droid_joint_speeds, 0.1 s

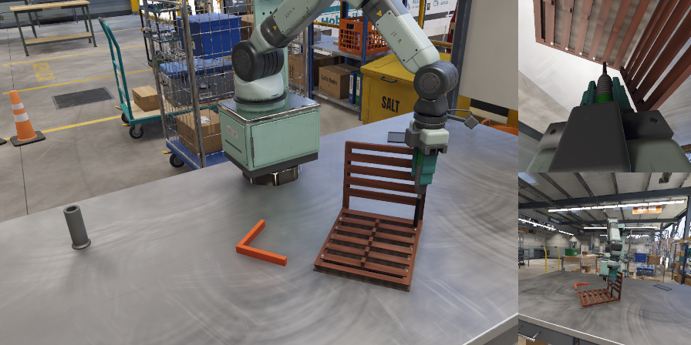R joints -13 46 4 91 -8 44 134, 518 114 173, 0 -4 -100, -93 37 -1, 30. Camera 1164 -625 656, -80 40 -44, 47 88 -6

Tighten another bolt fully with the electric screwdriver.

[-0.13, 0.01, -0.07, 0.00, -0.05, 0.01, 0.12, 1.00]
